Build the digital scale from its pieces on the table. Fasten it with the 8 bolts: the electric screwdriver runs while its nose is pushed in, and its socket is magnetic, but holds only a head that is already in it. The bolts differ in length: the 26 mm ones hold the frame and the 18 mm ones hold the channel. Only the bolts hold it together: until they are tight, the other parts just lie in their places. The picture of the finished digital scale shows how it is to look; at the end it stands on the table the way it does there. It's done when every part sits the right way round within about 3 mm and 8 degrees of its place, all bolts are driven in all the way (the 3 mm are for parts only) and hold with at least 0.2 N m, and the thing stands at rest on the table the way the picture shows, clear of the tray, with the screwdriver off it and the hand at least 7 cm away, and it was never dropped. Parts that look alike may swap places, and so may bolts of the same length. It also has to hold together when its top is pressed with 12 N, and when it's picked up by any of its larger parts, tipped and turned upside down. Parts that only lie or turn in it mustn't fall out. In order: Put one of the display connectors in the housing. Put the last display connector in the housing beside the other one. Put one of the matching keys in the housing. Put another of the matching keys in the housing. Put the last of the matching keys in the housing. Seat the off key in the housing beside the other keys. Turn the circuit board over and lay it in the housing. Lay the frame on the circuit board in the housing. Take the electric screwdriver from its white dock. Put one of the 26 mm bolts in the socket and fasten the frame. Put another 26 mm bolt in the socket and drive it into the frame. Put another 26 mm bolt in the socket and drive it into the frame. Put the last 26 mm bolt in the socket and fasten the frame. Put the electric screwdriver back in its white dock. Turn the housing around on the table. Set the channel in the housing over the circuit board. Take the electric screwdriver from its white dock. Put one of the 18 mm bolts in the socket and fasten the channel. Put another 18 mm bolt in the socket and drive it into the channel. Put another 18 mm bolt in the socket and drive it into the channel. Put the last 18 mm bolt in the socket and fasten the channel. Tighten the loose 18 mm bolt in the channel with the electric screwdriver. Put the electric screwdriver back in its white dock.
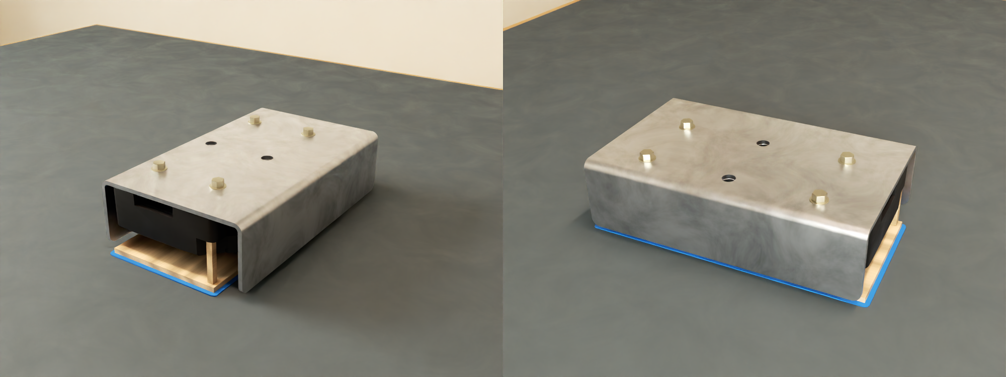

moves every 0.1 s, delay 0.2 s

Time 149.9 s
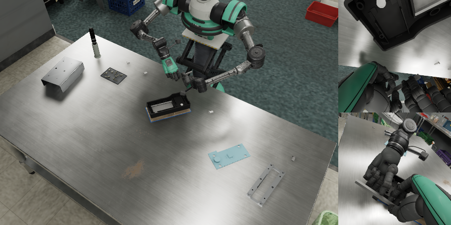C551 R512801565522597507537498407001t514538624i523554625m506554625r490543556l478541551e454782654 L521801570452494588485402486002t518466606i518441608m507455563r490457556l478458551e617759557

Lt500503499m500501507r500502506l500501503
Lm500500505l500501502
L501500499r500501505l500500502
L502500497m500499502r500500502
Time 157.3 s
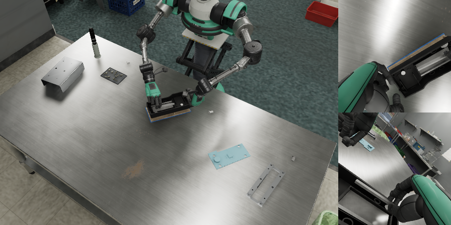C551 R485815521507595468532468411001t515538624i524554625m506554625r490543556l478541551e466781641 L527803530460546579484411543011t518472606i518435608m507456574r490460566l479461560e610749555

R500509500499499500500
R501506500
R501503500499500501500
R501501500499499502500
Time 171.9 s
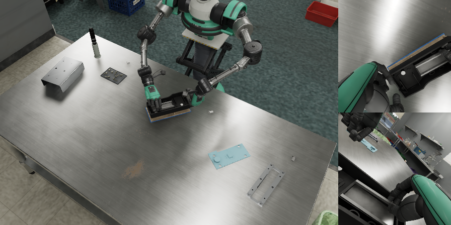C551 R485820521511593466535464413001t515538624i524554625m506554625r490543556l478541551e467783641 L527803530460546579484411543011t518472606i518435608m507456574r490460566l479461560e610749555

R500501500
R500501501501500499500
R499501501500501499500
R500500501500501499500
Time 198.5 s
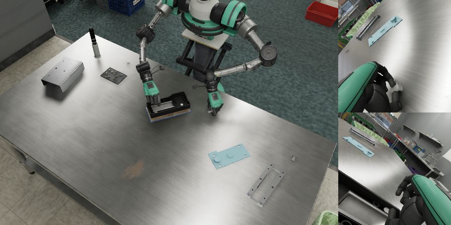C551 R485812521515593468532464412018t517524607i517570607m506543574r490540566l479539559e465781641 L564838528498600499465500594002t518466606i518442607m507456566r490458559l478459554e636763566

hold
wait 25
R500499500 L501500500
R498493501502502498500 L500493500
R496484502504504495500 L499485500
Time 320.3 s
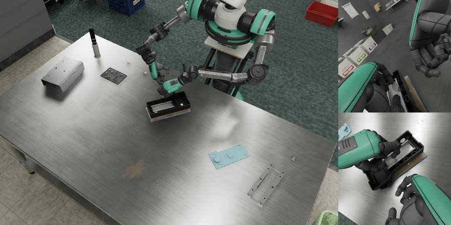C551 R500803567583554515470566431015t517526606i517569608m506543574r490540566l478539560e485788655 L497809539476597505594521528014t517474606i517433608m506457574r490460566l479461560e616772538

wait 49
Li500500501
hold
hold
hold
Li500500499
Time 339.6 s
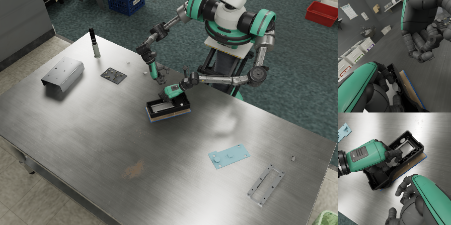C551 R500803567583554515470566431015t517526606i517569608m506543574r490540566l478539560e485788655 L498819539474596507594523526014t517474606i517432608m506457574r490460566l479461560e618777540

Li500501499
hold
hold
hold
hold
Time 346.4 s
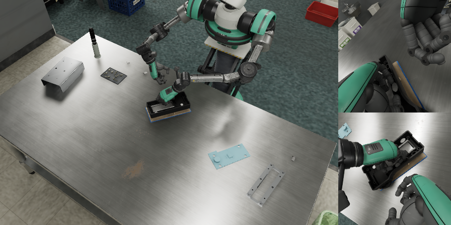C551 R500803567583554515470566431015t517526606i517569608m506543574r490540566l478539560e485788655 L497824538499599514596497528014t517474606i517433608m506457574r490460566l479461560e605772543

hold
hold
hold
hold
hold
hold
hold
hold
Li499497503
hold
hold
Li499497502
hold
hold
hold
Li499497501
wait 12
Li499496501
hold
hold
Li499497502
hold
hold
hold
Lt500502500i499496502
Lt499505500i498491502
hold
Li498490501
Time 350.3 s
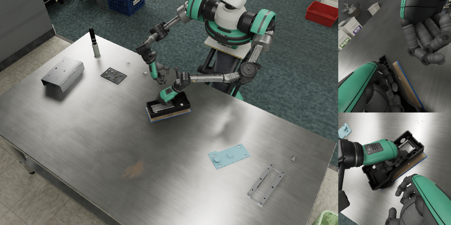C551 R500803567583554515470566431015t517526606i517569608m506543574r490540566l478539560e485788655 L497824539499599514596497528015t517475606i517432607m506457574r490460566l479461560e605772543

Lt500501500i499495500
Li500503499
Li501505499
L500499500
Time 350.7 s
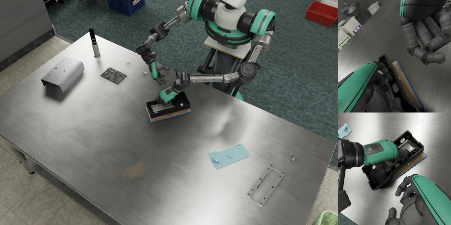C551 R500803567583554515470566431015t517526606i517569608m506543574r490540566l478539560e485788655 L497825538499599514596497528024t517478606i516423609m506457574r490460566l479461560e605772543

hold
hold
hold
hold
hold
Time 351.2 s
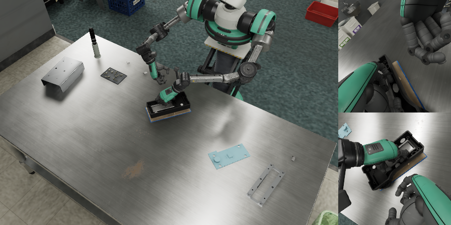C551 R500803567583554515470566431015t517526606i517569608m506543574r490540566l478539560e485788655 L497825538499599514596497528022t517479606i517427608m506457574r490460566l479461560e605772543

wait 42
L500497500
L500492500
L500486500t500498500i500503500
L500481500i501504499m500500499r500500499l500500499
L500479501t501492498i502510497m500500497r500500497l500500497
L501480501t501487496i502514494l501500497
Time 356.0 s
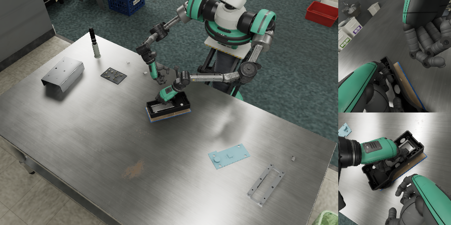C551 R500803567583554515470566431015t517526606i517569608m506543574r490540566l478539560e485788655 L497821538499599514596497528020t517478606i517429608m506457574r490460566l479461560e605770542

L501486500t500501500i499497501m500500501r500500501l500500501e501491497
Ll500500502
L500498501
Lt500503501
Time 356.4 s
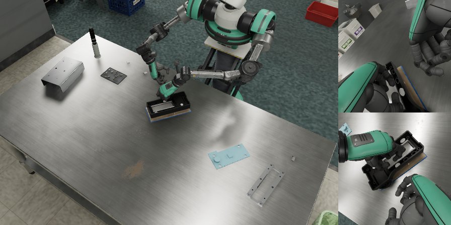C551 R500803567583554515470566431015t517526606i517569608m506543574r490540566l478539560e485788655 L497814538499599514596497528010t517471605i518435606m507457573r490460565l479461558e606767541

hold
hold
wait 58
Le499511504
Le498521509
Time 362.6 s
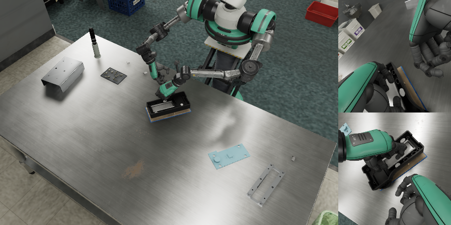C551 R500803567583554515470566431015t517526606i517569608m506543574r490540566l478539560e485788655 L497814539499599514596497528018t517476606i517430607m506457574r490460566l479461559e606767541

L500500500e497523512
Le496522513
Le495522514
Le495520515
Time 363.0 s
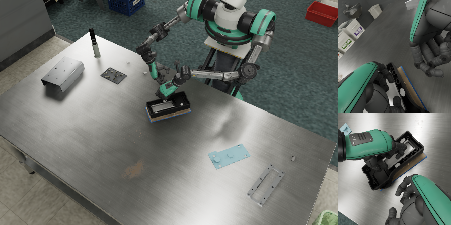C551 R500803567583554515470566431015t517526606i517569608m506543574r490540566l478539560e485788655 L497813538499599514596497528018t517476606i517430607m506457574r490460566l479461559e604776545

hold
hold
hold
hold
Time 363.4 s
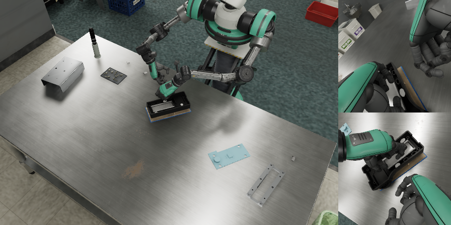C551 R500803567583554515470566431015t517526606i517569608m506543574r490540566l478539560e485788655 L497813538499599514596497528018t517476606i517430607m506457574r490460566l479461559e603781549

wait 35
R497496505503503502500
R492490510508508505500
R486485515512513509500
R483482519515516511500e484475511
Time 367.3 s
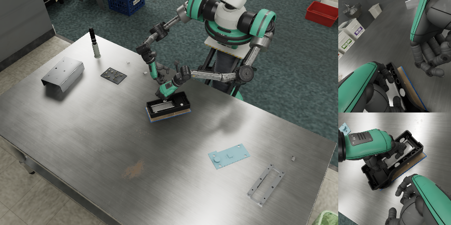C551 R499802568582555514466567434015t517526606i517569608m506543574r490540566l478539560e484786657 L497814538499599514596497528018t517476606i517430607m506457574r490460566l479461559e603781549

R482482522517517512500e480464515
R481484524517518513500e481460516
R481488525515519513500e485462517
R481493525514519514500e490469516
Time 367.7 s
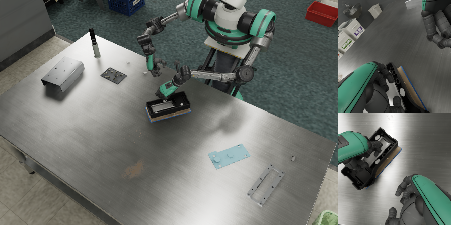C551 R491795576574566509441571462015t517526606i517569608m506543574r490540566l478539560e476772663 L497813538499599514596497528018t517476606i517430607m506457574r490460566l479461559e603781549

R481499525513519514500e494476514
R481505525512519515500t500501500i500499500
R483510524511520516500e499489513
R484514524509520517500
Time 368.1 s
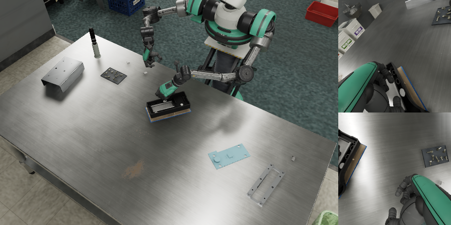C551 R482794587560580503420560496015t517526606i517569608m506543574r490540566l478539560e473762670 L497813538499599514596497528018t517476606i517430607m506457574r490460566l479461559e603781549

R484518524508519517500
R483522524508519517500
R483526525507520518500 L500500500
R484530525506520519500
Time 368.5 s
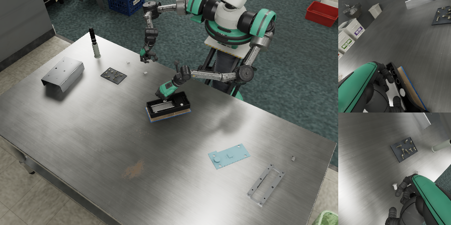C551 R474801598538592499412537529014t517526606i517568608m506543574r490540566l478539560e473760675 L497813539499599514596497528018t517476606i517430607m506457574r490460566l479461559e603781549

R486532523505519519500
R487532521505517518500e501506502
R491530515504512513500
R495525507502506507500
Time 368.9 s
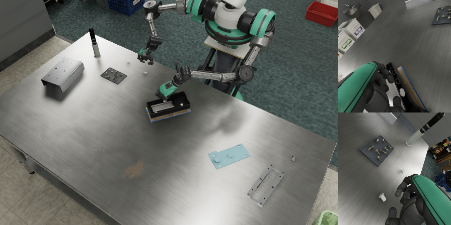C551 R465815608511599500418509556014t517526606i517568608m506543574r490540566l478539560e474762678 L497814539499599514596497528018t517476606i517430607m506457574r490460566l479461559e603781549

R499515502
R500505501500501501500
hold
hold
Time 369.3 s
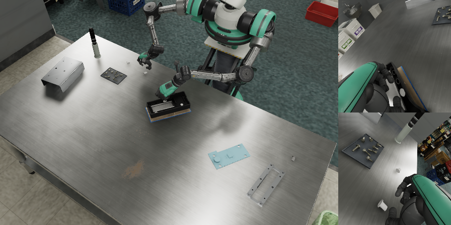C551 R463824611501600502423500563014t517526606i517568608m506543574r490540566l478539560e475765677 L497814538499599514596497528018t517476606i517430607m506457574r490460566l479461559e603781549

hold
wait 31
R500500500
R501506501500503500500
R502515502500506499500
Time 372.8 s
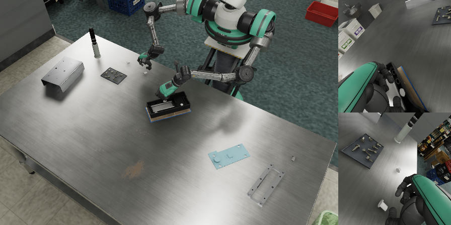C551 R463824611501600502423500564014t517526606i517568608m506543574r490540566l478539560e475765677 L497814538499599514596497528018t517476606i517430607m506457574r490460566l479461559e603781549

R502521503500507499500
R501523502500507500500
R501521501500505500500
R501517500500502500500
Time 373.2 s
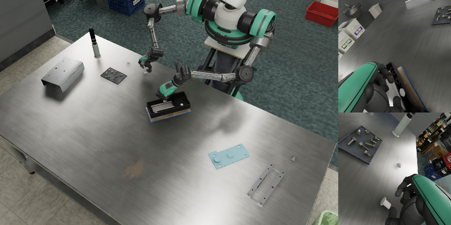C551 R463832612502600501430500571014t517526606i517568608m506543574r490540566l478539560e476768676 L497814538499599514596497528018t517476606i517430607m506457574r490460566l479461559e603781549

R500510499
R500504500
hold
hold
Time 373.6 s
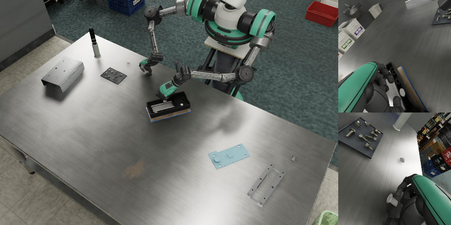C551 R464837612502600501431500572014t517526606i517568608m506543574r490540566l478539560e476770675 L497814538499599514596497528018t517476606i517430607m506457574r490460566l479461559e603781549

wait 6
R500500500
R500502501
R500503501
R500503500
R500503500
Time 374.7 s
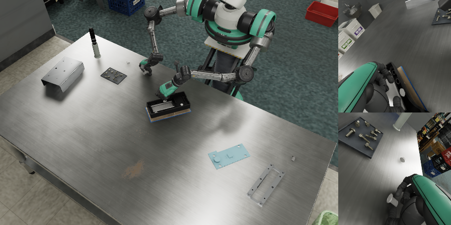C551 R464838612502600501431500572014t517526606i517568608m506543574r490540566l478539560e476771675 L497814538499599514596497528018t517476606i517430607m506457574r490460566l479461559e603781549

R500499500
R500499500i500500501
hold
hold
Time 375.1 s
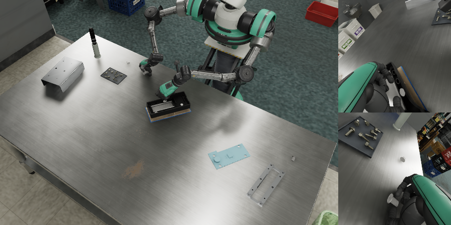C551 R464838612502600501431500572014t517526606i517568607m506543574r490540566l478539560e476771675 L497814538499599514596497528018t517476606i517430607m506457574r490460566l479461559e603781549

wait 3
Rt500501500i500499500
Rt500505500i500495500
Rt500503500i500499500
Rt500502499i500498499m500500499r500500499l501500499
Rt500502499i500498499m500500497r500500497l501500497
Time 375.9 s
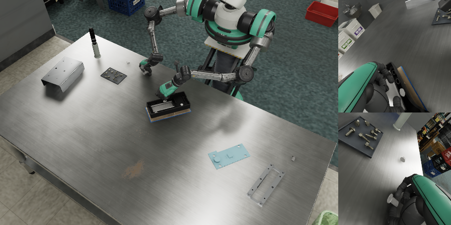C551 R463838612502600501431500572009t517530606i518565608m506543574r490540566l478539560e476771675 L497814538499599514596497528018t517476606i517430607m506457574r490460566l479461559e603781549

hold
Rm500500497r500500497l500500497
Rt501501500i500498500m500500497r500500497l500500498
R500500500m500500497l500500498
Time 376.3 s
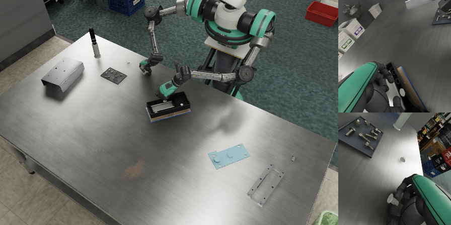C551 R463838612502600501431500572006t517532605i518563607m506543571r490540563l479539557e476771675 L497814538499599514596497528018t517476606i517430607m506457574r490460566l479461559e603781549

Rt500501500i500498500m500500497r500501498l500501498
Rt500502500i500498500m500501498
Rr500501499l500501499
Rt500502500i500498500r499501499
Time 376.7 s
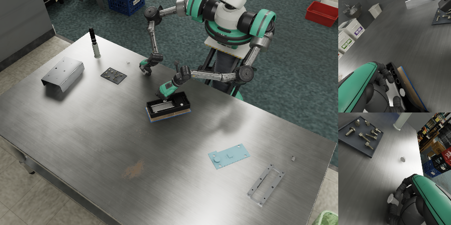C551 R463838612502600501431500572004t518533606i518561607m506544567r490541560l479540554e476771675 L497814538499599514596497528018t517476606i517430607m506457574r490460566l479461559e603781549

hold
R500500500t500502499
R500501500i500498499
Rt500502499
hold
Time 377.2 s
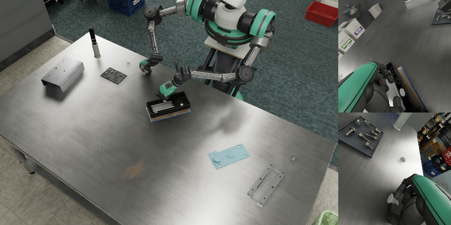C551 R463838612502600501431500572003t518534605i518560607m506544567r490541559l478541554e476771675 L497814538499599514596497528018t517476606i517430607m506457574r490460566l479461559e603781549

Ri500498500
hold
hold
hold
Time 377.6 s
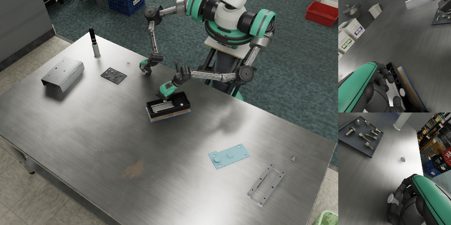C551 R463838612502600501431500572002t518535605i518560607m506544567r490541559l478541554e476771675 L497814538499599514596497528018t517476606i517430607m506457574r490460566l479461559e603781549

Rt500502500
hold
hold
Re516534507
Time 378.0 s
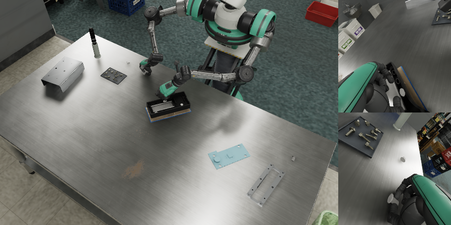C551 R463838612502600501431500572002t517535606i518560607m506544567r490541559l478541554e476771675 L497814538499599514596497528018t517476606i517430607m506457574r490460566l479461559e603781549

hold
R500501504t501503499i501497499
hold
Ri500498499
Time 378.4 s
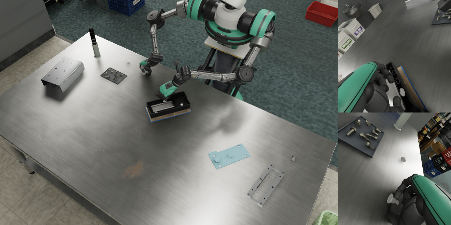C551 R464838612502600501431501572002t518535606i518559607m506544567r490541559l478541554e480779676 L497814538499599514596497528018t517476606i517430607m506457574r490460566l479461559e603781549

hold
hold
hold
hold
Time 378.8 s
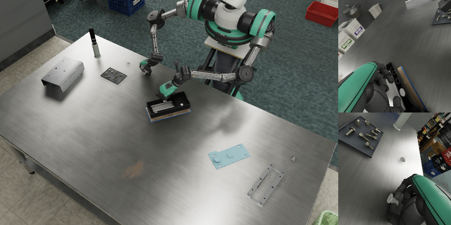C551 R464838612502600501431500572002t518535606i518559607m506544567r490541559l478541554e480779677 L497814538499599514596497528018t517476606i517430607m506457574r490460566l479461559e603781549

hold
hold
hold
hold
hold
hold
hold
hold
hold
hold
hold
Rt500503499
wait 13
R500497500 L502498501499501500500
R499489500e494488500 L507493503496504501500
R500481498499499500500e490479499 L512488506493507503500
R505478496499496500500e491479500 L518482509490510505500
R513477492498491499500 L523478511488512505500
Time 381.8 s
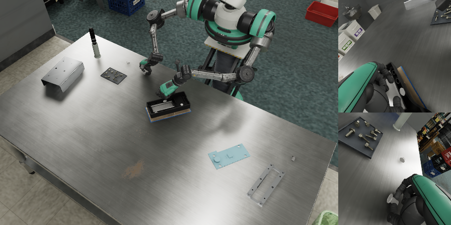C551 R463835612502600501431500572002t518535606i518559607m506544567r490541559l478541554e478774676 L499812539499599510597499524018t517476606i517430607m506457574r490460566l479461559e606782548

R521477485496484498500e496489500 L525476512487513505500
R528478479495479498500 L525476512487514505500
R531478475494476498500 L525477512486514505500
R532479473494474498500 L525477511486514505500
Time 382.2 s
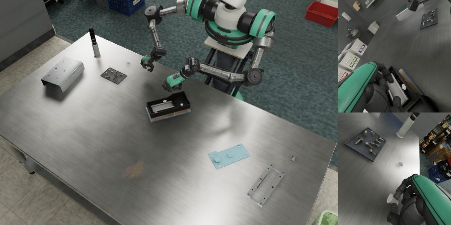C551 R470825607504600497419505558002t518535606i518559607m506544567r490541559l478541554e476770676 L508802543491599492599510506018t517476606i517430607m506457574r490460566l479461559e618783543

R532480473494474498500 L524477511487514505500
R531481474493474497500 L524477511487514506500
R530480474493474497500 L524477509487515506500
R530479475493474498500 L525478508488515505500
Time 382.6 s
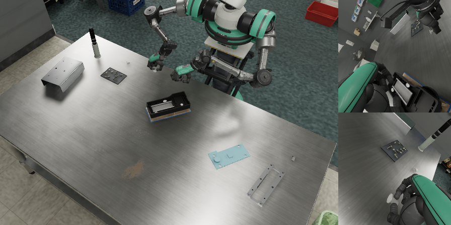C551 R485816595509599491403511522002t518535606i518559607m506544567r490541559l478541554e476769673 L519792548479594474597517482018t517476606i517430607m506457574r490460566l479461559e630781540

R529480475493475498500e498495493 L525479507488515505500
R528481476494475497500 L524480507488516505500
R527481476494474497500 L522481506489516505500
R526482477493474497500 L521483506489516505500
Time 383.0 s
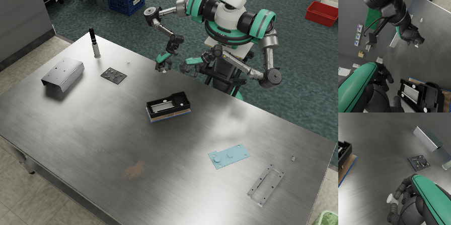C551 R498807584517598486403514483002t518535606i518559607m506544567r490541559l478541554e475768669 L529782551464585462589518457018t517476606i517430607m506457574r490460566l479461559e642777538

R525482478493474497500 L521483505489516505500
R525482479493474497500 L521483504490517505500
R524481480493475498500 L520483503491518505500
R523482480493475498500 L519485502491518504500
